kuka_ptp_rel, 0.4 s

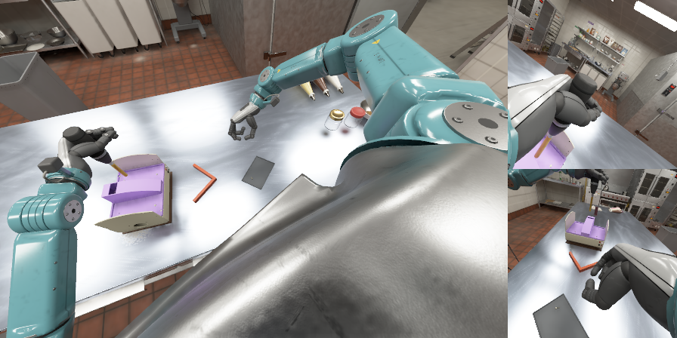R joints 91 57 -123 75 -23 52 118, 436 -293 174, -39 31 -87, 62 78 0, 2, tips 18 34 106, 18 60 108, 6 43 74. L joints 28 17 -31 104 18 -34 89, 577 30 335, 37 -90 -23, -93 -36 -6, 0, tips 15 -44 122, 21 -47 125, 5 -39 121. Torso joints 383. Base. Head -42 59. Camera 95 -45 664, 39 -34 -86, -66 -75 0

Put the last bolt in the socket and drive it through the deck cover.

R: PTP_REL {A1 -12.07, A2 -8.49, A3 2.69, A4 -11.28, A5 0.45, A6 6.41, A7 -14.53}
R: GRIP(2.8)
